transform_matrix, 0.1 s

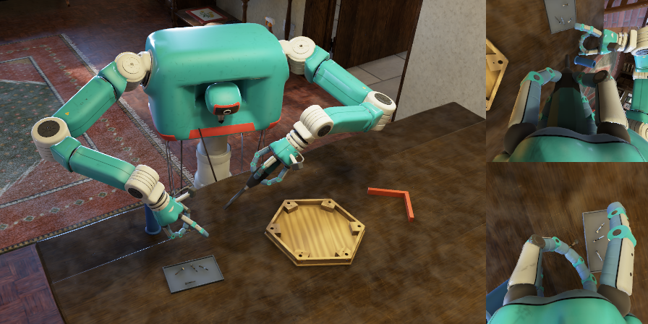R 446 -192 81, 3 50 -87, 67 -65 -36, 0, tips 0 -6 111, 75 0 122, 0 5 111, -75 0 122. L 434 22 227, 0 -70 -71, 65 -55 54, 26, tips 0 20 122, 20 0 122, 0 -20 122, -20 0 122. Base. Camera 1527 -386 1104, -77 25 -58, 28 96 4
right matrix: 0.743 0.669 0.026 0.446 0.570 -0.653 0.498 -0.192 0.350 -0.355 -0.867 0.081; gripper: 0.000; thumb: 0.000 -0.006 0.111; index: 0.075 0.000 0.122; middle: 0.000 0.005 0.111; ring: -0.075 0.000 0.122
left matrix: 0.764 0.645 -0.003 0.434 0.458 -0.545 -0.703 0.022 -0.455 0.536 -0.712 0.227; gripper: 0.026; thumb: 0.000 0.020 0.122; index: 0.020 0.000 0.122; middle: 0.000 -0.020 0.122; ring: -0.020 0.000 0.122
base: 0.000 0.000 0.000

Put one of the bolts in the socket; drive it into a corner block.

right matrix: 0.433 0.901 0.031 0.429 0.726 -0.369 0.581 -0.189 0.534 -0.229 -0.814 0.086; thumb: 0.000 0.000 0.106; middle: 0.000 -0.005 0.102; ring: -0.076 0.000 0.122
left matrix: 0.764 0.645 -0.002 0.434 0.458 -0.545 -0.702 0.022 -0.454 0.536 -0.712 0.228; gripper: 0.011; thumb: 0.000 -0.007 0.104; index: -0.020 -0.005 0.088; middle: -0.001 0.022 0.086; ring: 0.022 -0.004 0.085
